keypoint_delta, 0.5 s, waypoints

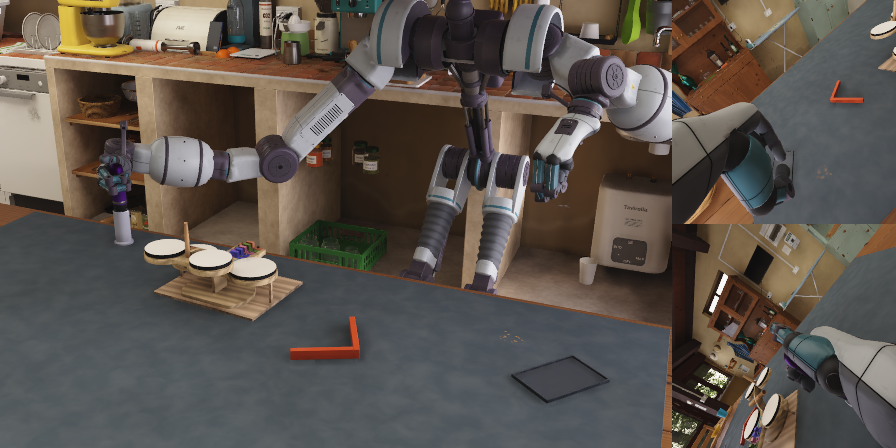R -485 614 1841, 80 5 -60, -60 5 -80, 0, tips 85 117 98, 31 69 111, 7 62 107. L 414 510 1424, 0 100 0, 62 0 79, 0, tips 24 -44 134, 27 -72 135, 9 -54 93. Base. Camera 1547, 0 37 93, 100 0 0

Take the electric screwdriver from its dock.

R500508492500483499500483499t498501500i501496495m500496493 L500500500t500500499i500501500m500500500 B500500500
